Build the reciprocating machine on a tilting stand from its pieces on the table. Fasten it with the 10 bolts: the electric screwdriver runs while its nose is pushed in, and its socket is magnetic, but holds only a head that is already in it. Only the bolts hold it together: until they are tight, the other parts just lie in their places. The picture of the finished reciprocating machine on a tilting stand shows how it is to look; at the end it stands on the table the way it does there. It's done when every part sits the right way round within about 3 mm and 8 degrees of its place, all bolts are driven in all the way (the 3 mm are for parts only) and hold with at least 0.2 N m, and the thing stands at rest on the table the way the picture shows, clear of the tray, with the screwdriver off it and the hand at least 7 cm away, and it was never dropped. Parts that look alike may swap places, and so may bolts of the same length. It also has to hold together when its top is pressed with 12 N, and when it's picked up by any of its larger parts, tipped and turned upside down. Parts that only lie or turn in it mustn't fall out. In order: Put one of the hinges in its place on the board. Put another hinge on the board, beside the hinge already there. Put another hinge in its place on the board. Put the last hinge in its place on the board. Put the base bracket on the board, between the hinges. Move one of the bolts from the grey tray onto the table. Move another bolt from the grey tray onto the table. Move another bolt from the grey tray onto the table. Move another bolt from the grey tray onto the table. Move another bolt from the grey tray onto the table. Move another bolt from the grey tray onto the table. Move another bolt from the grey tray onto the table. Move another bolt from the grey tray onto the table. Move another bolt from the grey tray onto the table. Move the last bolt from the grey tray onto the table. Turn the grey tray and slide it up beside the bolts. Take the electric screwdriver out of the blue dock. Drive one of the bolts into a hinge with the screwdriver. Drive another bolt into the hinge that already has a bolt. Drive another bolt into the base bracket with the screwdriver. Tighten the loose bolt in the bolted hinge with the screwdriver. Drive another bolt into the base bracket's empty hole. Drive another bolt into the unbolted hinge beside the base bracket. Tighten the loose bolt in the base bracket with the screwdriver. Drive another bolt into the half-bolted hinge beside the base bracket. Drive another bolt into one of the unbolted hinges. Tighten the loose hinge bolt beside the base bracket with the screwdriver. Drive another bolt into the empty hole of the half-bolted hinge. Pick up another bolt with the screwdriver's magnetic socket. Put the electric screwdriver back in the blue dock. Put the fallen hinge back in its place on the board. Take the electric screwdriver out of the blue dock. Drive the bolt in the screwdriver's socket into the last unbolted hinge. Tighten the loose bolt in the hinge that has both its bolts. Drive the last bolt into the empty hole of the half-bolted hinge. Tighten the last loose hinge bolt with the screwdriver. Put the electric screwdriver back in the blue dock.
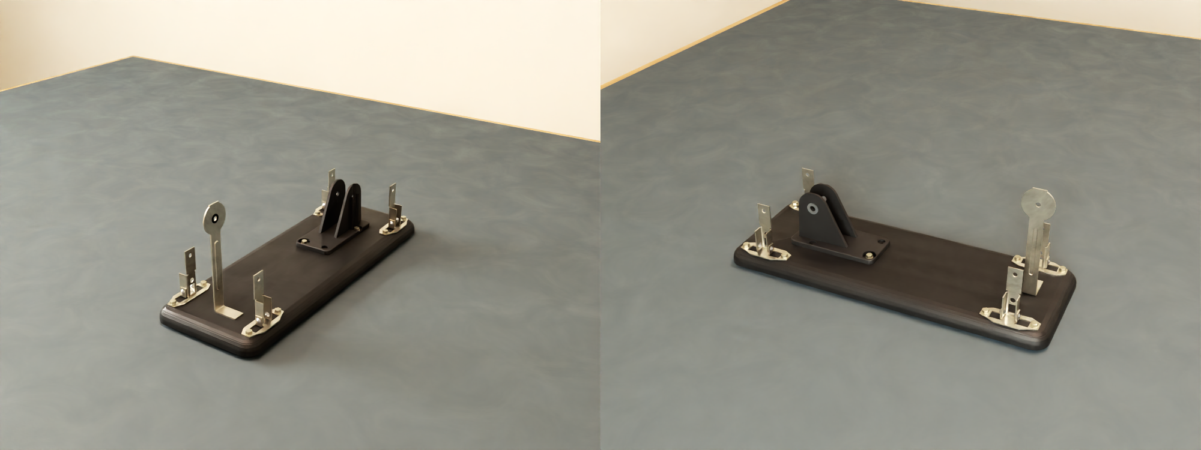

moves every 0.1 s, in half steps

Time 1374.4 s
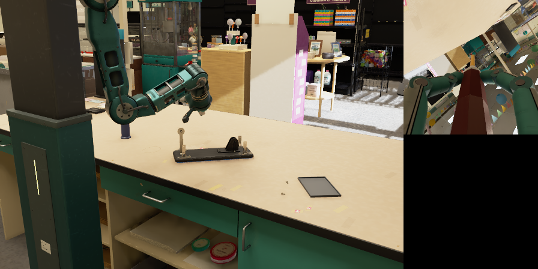C517 R492580635481530594454413518024t500480651i520512651m485509651e437569560

R471488505485474478500t502516492i462491478m528494484
R471488503485474476500t502516492i462491478m528494484
R472490501485474476500t502516492i462491478m528494484
R473490499485474478500t502516492i462491478m528494484
R473492497485472478500t502516492i462491478m528494484
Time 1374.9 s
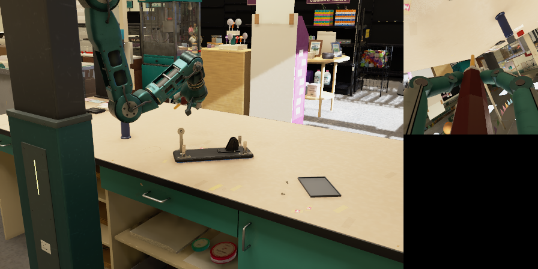C517 R484578635468548582432428516024t500480651i520512651m485509650e440569562

R476494496485472476500t502516492i462491478m528494484
R479496495483474475500t502516492i462491478m528494484
R482498491483474477500t502516492i462491478m528494484
R484498490485474478500t502516492i462491478m528494485
R488500487485474478500t502516492i462491478m528494485
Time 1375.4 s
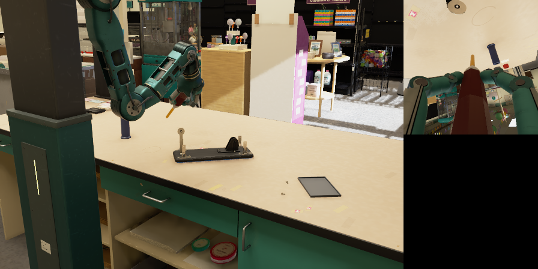C517 R479578633463567564415447506024t500480651i520512651m485509651e441568565

R489500488483474475500t502516492i462491478m528494485
R490500486483474477500t502516492i462491478m528494485
R490500486483474477500t502516492i462491478m528494485
R490502486483474477500t502516492i462491478m528494484
R490502486483474475500t502516492i462491478m528494485
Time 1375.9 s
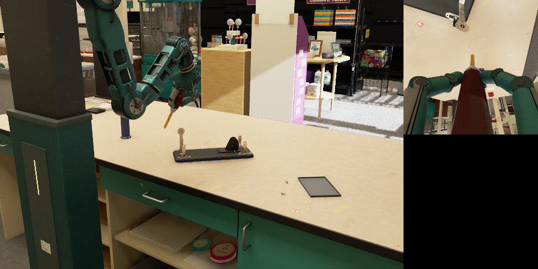C517 R476580628467584543406467491024t500480651i520512651m485509651e442568568

R491500484483474475500t502516492i462491478m528494485
R493500483483474477500t502516491i462491477m528494484
R495498483483474477500t502516492i462491477m528494484
R498494482481476476500t502516492i462491478m528494484
R498492480481476476500t502516492i462491478m528494484
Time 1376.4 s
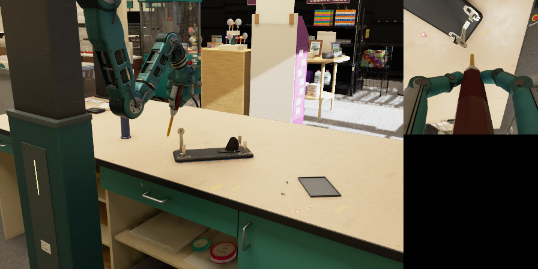C517 R475580624478595524405484474024t500480651i520512651m485509651e440568570

R500492481481476476500t502516492i462491478m528494484
R502492482481476476500t502516492i462491477m528494484
R502498482481476476500t502516492i462491477m528494484
R500514481482478479500t502516492i462491477m528494484
R499532485487482483500t502516492i462491477m528494484
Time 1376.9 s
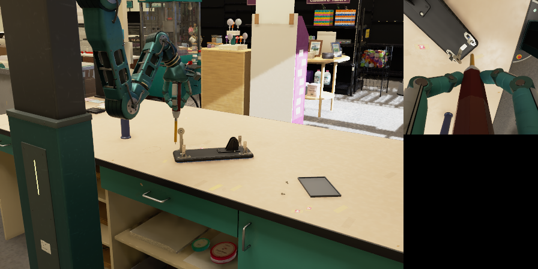C517 R476580618496600503411498455024t500480651i520512651m485509651e436569569

R499544491t502516492i462491477m528494484
R499544496499498497500t502516492i462491477m528494484
R501526498t502516492i462491477m528494484
Rt502516492i462491477m528494484
Rt502516492i462491477m528494484
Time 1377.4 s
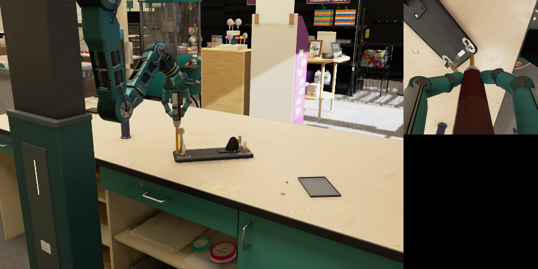C517 R477589617500600501413501452024t500480651i520512651m485509651e432570563

Rt502516492i462491477m528494484
Rt502516492i462491477m528494484
Rt502516492i462491477m528494484
Rt502516492i462491477m528494484
Rt502516492i462491477m528494484
Rt502516492i462491477m528494484
Rt502516492i462491477m528494484
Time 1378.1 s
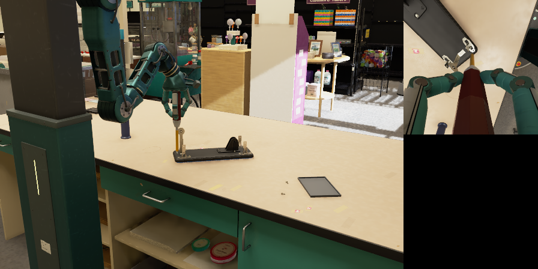C517 R477589617500600501412501452024t500480651i520512651m485509651e432570563

Rt502516492i462491477m528494484
Rt502516492i462491477m528494484
Rt502516492i462491477m528494484
Rt502516492i462491477m528494484
Rt502516492i462491477m528494484
Rt502516492i462491477m528494484
Rt502516492i462491477m528494484
Rt502516492i462491477m528494484
Rt502516492i462491477m528494484
Rt502516492i462491477m528494484
Rt502516492i462491477m528494484
Rt502516492i462491477m528494484
Rt502516492i462491477m528494484
Rt502516492i462491477m528494484
Rt502516492i462491477m528494484
Rt502516492i462491477m528494484
Rt502516492i462491477m528494484
Rt502516492i462491477m528494484
Rt502516492i462491477m528494484
Rt502516492i462491477m528494484
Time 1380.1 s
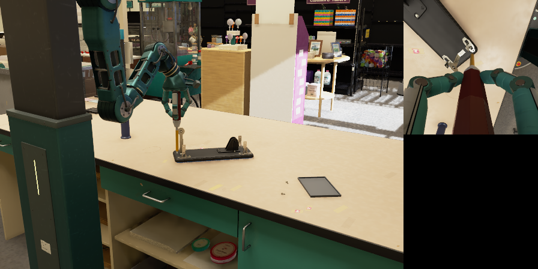C517 R477589617500600501412501452024t500480651i520512651m485509651e432570563

Rt502516492i462491477m528494484
Rt502516492i462491477m528494484
Rt502516492i462491477m528494484
Rt502516492i462491477m528494484
Rt502516492i462491477m528494484
Rt502516492i462491477m528494484
Rt502516492i462491477m528494484
Rt502516492i462491477m528494484
Rt502516492i462491477m528494484
Rt502516492i462491477m528494484
Rt502516492i462491477m528494484
Rt502516492i462491477m528494484
Rt502516492i462491477m528494484
Rt502516492i462491477m528494484
Rt502516492i462491477m528494484
Rt502516492i462491477m528494484
Rt502516492i462491477m528494484
Rt502516492i462491477m528494484
Rt502516492i462491477m528494484
Rt502516492i462491477m528494484
Rt502516492i462491477m528494484
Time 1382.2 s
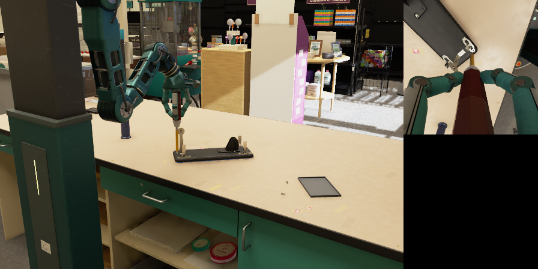C517 R477589617500600501412501452024t500480651i520512651m485509651e432570563

Rt502516492i462491477m528494484
Rt502516492i462491477m528494484
Rt502516492i462491477m528494484
Rt502516492i462491477m528494484
Rt502516492i462491477m528494484
Rt502516492i462491477m528494484
Rt502516492i462491477m528494484
Rt502516492i462491477m528494484
Rt502516492i462491477m528494484
Rt502516492i462491477m528494484
Rt502516492i462491477m528494484
Rt502516492i462491477m528494484
Rt502516492i462491477m528494484
R501498498t502516492i462491477m528494484
R505504493t502516492i462491477m528494484
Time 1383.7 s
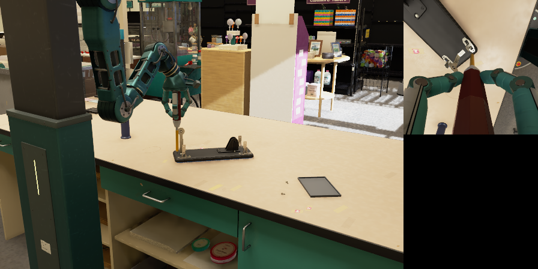C517 R477589617500600501412501452024t500480651i520512651m485509651e432570563

R507508487t502516492i462491477m528494484
R506510489t502516492i462491477m528494484
R501510496t502516492i462491477m528494484
R500506500t502516492i462491477m528494484
R500500500499500497500t502516492i462491477m527494484
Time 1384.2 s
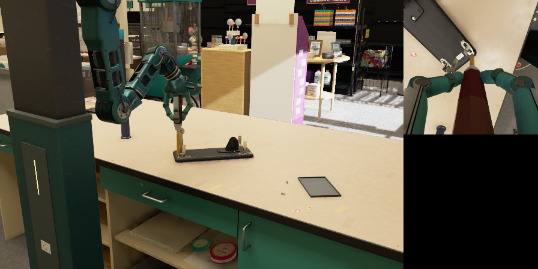C517 R478592615500600501412501452024t500480651i520512651m485509651e431570561

Rt502516492i462491477m527494484
R500498500500500500500t502516492i462491477m528494484
Rt502516492i462491477m528494484
Rt502516492i462491477m527494484
Rt502516492i462491477m527494484
Rt502516492i462491477m527494484
Rt502516492i462491477m527494484
Rt502516492i462491477m527494484
Rt502516492i462491477m527494485
Rt502516492i462491477m527494485
Rt502516492i462491477m527494485
Rt502516492i462491477m527494484
Rt502516492i462491477m527494484
Rt502516492i462491477m527494485
Rt502516492i462491477m527494485
Rt502516492i462491477m527494485
Rt502516492i462491477m527494485
Rt502516492i462491477m527494485
Rt502516492i462491477m527494485
Rt502516492i462491477m527494485
Rt502516492i462491477m527494485
Rt502516492i462491477m527494485
Rt502516492i462491477m527494485
R498498499t502516492i462491477m527494485
R498500499t502516492i462491477m527494485
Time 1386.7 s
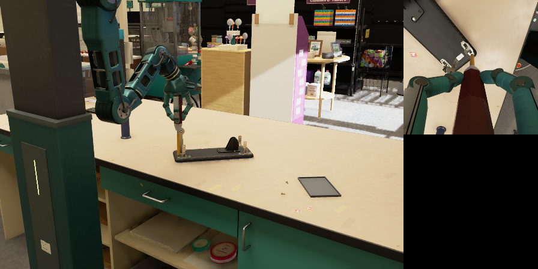C517 R478592615501600501412501452024t500480651i520512651m485509651e431570561

R500502500t502516492i462491477m527494485
R500504500t502516492i462491477m527494485
R500504500t502516492i462491477m527494485
R498504499t502516492i462491477m527494485
Rt502516492i462491477m527494485
